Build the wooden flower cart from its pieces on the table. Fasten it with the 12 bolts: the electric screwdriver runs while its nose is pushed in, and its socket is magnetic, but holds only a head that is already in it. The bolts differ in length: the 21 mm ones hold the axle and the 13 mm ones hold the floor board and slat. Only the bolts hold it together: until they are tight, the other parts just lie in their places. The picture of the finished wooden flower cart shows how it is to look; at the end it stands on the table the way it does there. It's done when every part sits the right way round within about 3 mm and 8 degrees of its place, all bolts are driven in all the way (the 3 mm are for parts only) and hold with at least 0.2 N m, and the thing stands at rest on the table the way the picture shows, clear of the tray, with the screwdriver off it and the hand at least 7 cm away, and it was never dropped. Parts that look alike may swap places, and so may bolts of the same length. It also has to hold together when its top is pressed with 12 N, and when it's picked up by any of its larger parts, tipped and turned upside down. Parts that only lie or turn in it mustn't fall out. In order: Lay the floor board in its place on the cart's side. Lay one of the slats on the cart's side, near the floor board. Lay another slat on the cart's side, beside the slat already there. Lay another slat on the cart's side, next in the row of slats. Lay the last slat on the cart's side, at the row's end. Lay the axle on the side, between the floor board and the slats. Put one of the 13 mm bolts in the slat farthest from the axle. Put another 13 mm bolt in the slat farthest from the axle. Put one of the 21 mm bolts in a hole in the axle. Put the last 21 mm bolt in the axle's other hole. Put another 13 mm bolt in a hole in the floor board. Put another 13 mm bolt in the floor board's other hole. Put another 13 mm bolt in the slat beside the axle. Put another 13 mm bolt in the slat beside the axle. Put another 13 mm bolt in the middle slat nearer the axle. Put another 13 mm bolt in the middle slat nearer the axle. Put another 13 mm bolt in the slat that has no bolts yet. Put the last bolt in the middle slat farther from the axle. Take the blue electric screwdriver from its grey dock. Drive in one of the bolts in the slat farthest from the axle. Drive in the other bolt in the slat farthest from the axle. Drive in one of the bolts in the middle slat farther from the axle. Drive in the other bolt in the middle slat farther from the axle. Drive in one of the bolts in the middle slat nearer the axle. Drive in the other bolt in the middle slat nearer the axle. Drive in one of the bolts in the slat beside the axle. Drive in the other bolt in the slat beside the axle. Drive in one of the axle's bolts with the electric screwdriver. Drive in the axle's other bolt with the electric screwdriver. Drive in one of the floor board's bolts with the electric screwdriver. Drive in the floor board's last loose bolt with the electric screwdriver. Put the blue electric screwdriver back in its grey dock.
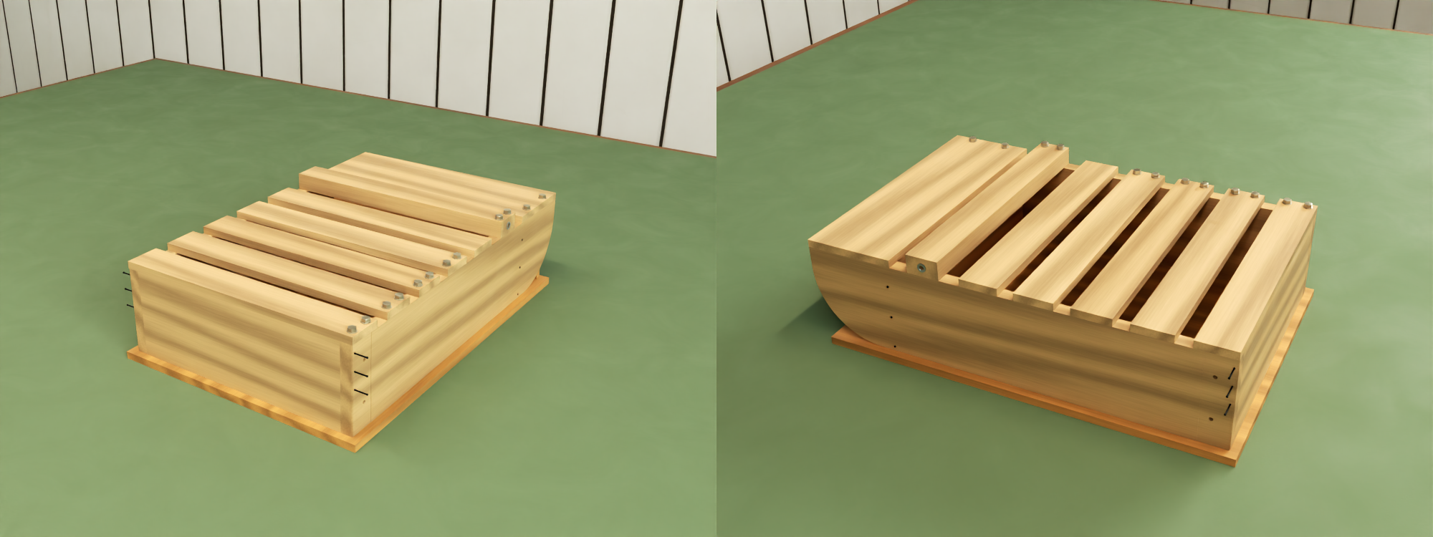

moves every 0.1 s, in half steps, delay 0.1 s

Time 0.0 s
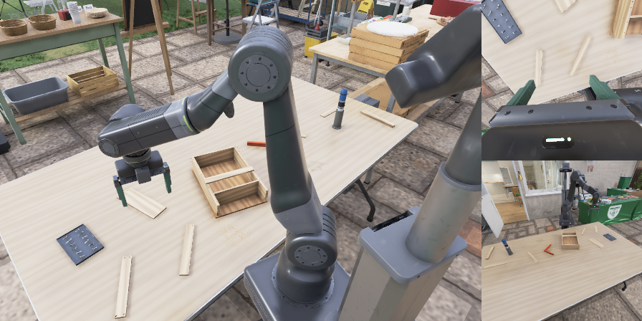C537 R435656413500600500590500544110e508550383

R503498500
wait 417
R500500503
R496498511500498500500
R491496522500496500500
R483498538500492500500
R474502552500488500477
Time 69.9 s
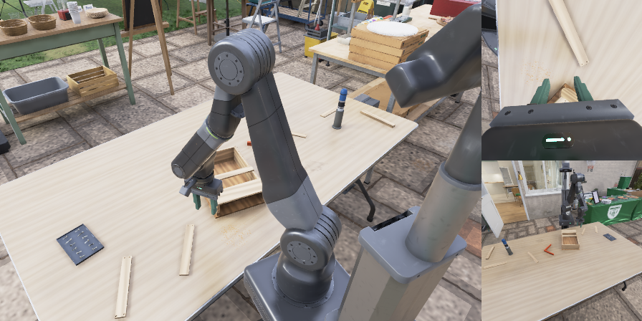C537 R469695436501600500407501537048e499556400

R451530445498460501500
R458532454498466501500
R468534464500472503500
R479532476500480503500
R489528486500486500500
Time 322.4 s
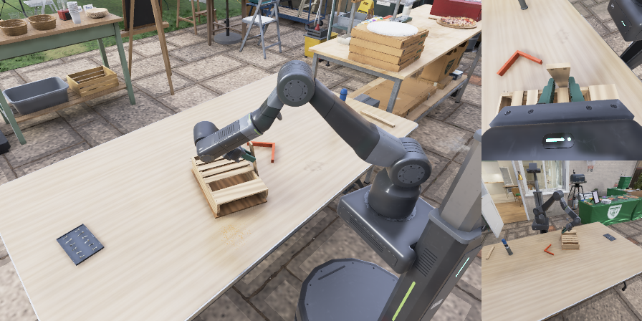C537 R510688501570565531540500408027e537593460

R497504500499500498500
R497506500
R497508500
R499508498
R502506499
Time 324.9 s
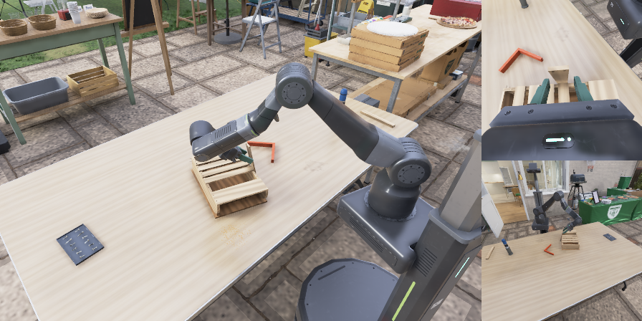C537 R506686500569566530540500408048e536594459

R482448493489500526500
R489450496487500535500
R497454500483500543500
R506458501481502547500
R514464502479502548500
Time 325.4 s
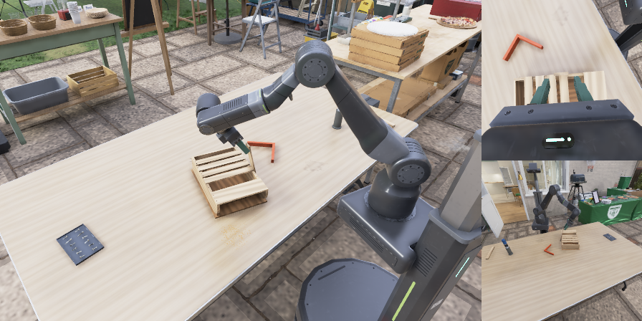C537 R503673499542589519540500408048e553575460

R519472506480500550500
R523478508480500550500
R527486509480500550500
R531494511477500550500
R534502512477500550500
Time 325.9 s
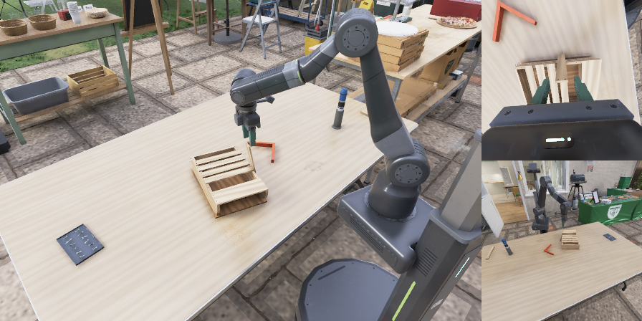C537 R508669501503600502540500408048e572560463

R536508511480500550500
R532512509480500550500
R529518508479500548500
R526526511479500548500
R526532511479500548500
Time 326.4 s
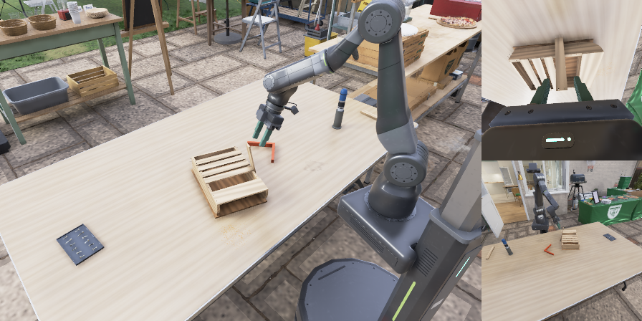C537 R516672504459589482539500408048e589554469

R526538511479500548500
R522542509479500551500
R516544505479498551500
R512542503479498551500
R507542500480500550500
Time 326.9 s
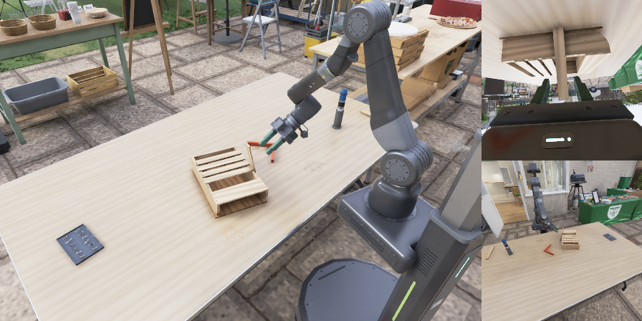C537 R521683506425558468539500408048e588561490

R502540499481500547500
R498536497483498540500
R499530498487498532500
R500520497491500522500
R500510497494500512500
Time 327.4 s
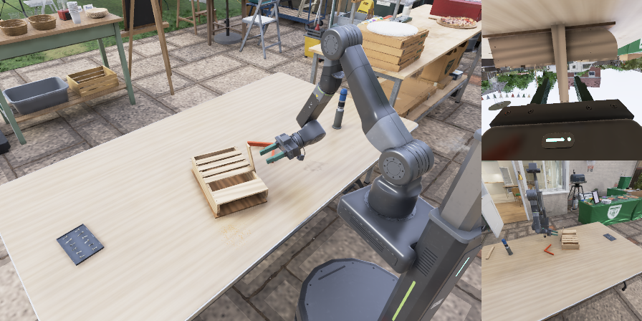C537 R521693507410523462539500408048e581584518

hold
R500500497500500503500
hold
hold
hold
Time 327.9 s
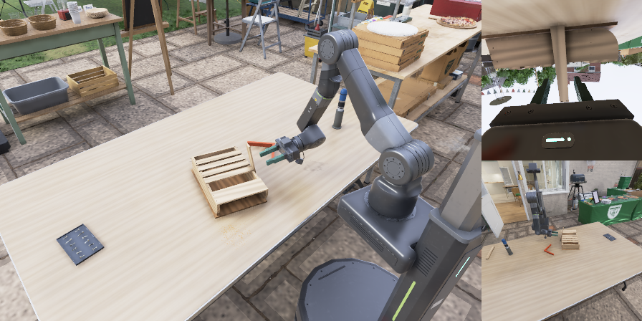C537 R521694506410519462539500408048e580589522

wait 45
R496500498500500497500
R489502496500498497500
R481506492
R474508489
R469508486
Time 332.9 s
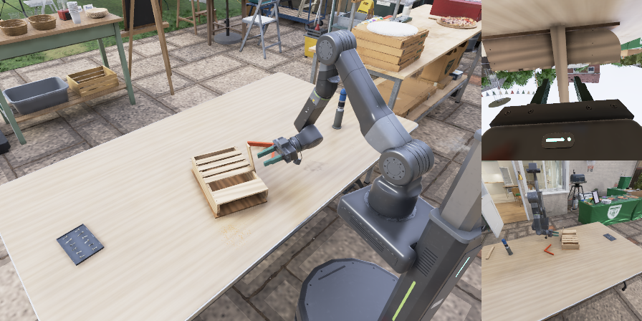C537 R517696505410520461540500408048e577590521

R469506486
R473506488
R478504491
R485500494
R494498495
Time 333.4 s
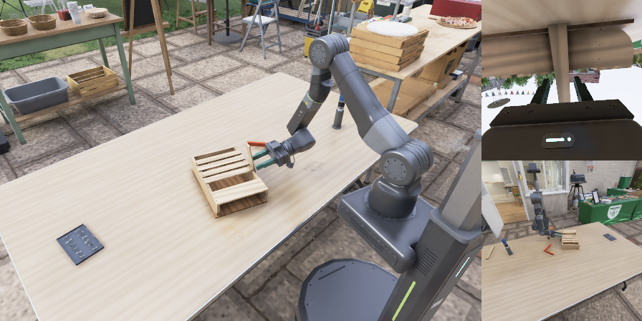C537 R510697502410520461540500408048e572591518

hold
hold
R502498499
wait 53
R502498499502500499460
R502498499502500499460
R502498499500500500460
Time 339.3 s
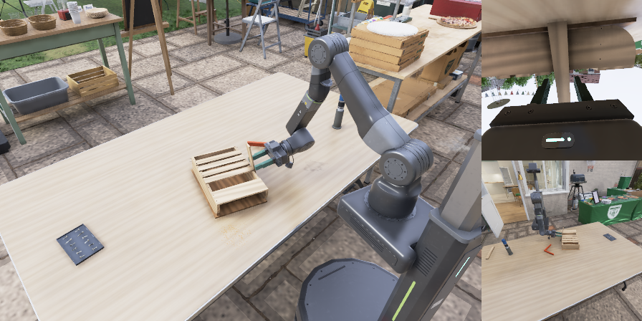C537 R510697502410521461540500408048e572591518

hold
hold
R502498499500500500471
hold
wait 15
R504494499
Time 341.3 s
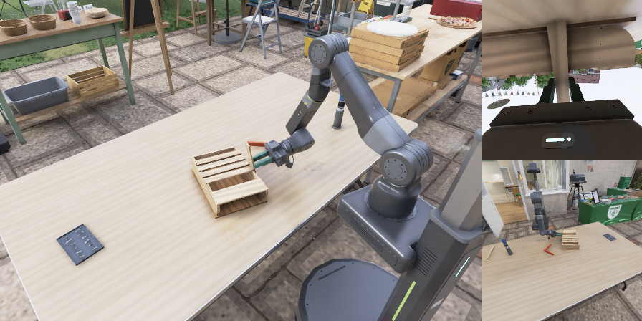C537 R510697502410520461540500408027e572591518

R508488501
R516478505
R523470510
R527460512502500499500
R526454515502500496500
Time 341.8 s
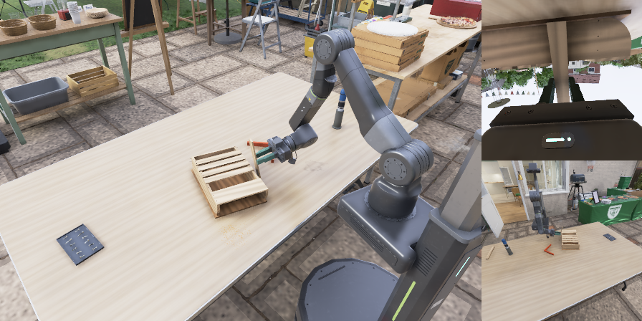C537 R514692504410521461540500408027e575587517

R518450517503500490500
R503452518505500484500
R483456518509498473500
R466462518512498463500
R450468523515498456500
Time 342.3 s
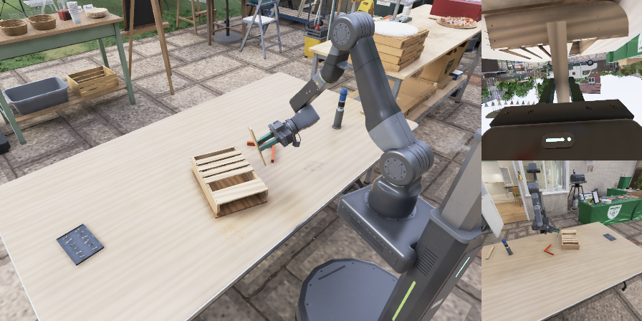C537 R514680509415537462541498409027e584572506

R439476529516500455500
R430488530518500454500
R426498528517500452500
R427506526517498452500
R431512525519498453500
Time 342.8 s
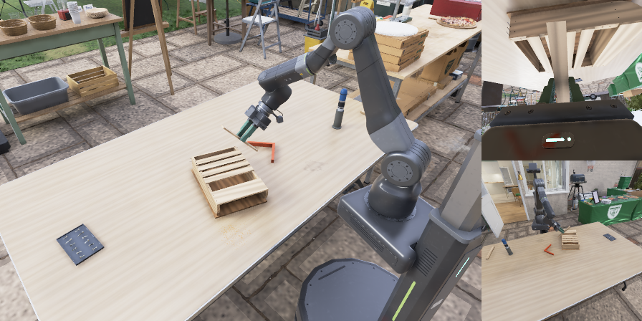C537 R494676517443576469541494409027e575566486

R438520527519498453500
R442528529517496452500
R447536530517496452500
R452542526518498454500
R457544520516498458500
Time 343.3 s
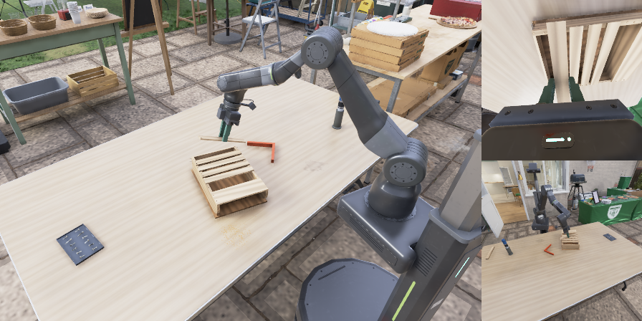C537 R480683524478596481540491409027e558577485

R466548515512496463500
R477548512509496473500
R486546511507498482500
R495536506503498490500
R501528502
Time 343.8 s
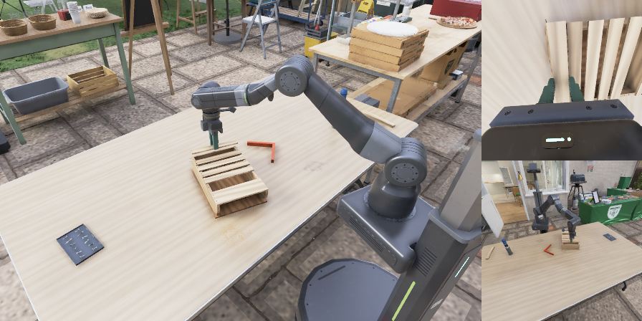C537 R472696528505599490540489409027e539600485

R503518500
R502510499
R502504499
hold
hold
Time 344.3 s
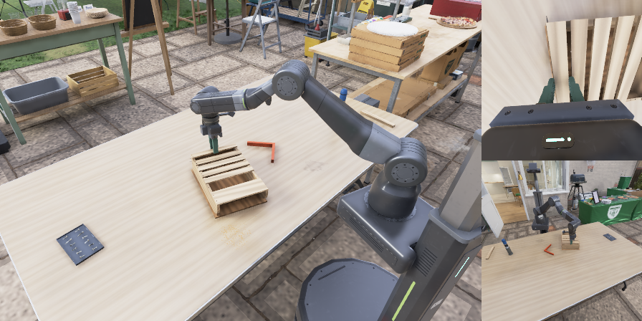C537 R472699528505599490540489409027e539602486

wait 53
R504500502
R505502506
R505504506
R505506504
R504506499
R502504499
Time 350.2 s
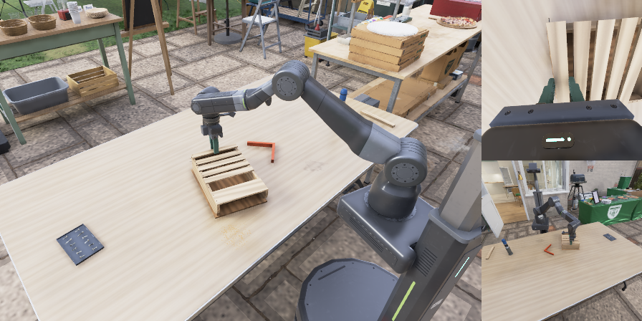C537 R472700529505599490541489409027e539603487

R502502499
R502502499
R503502498
R500504497
R502498499
hold
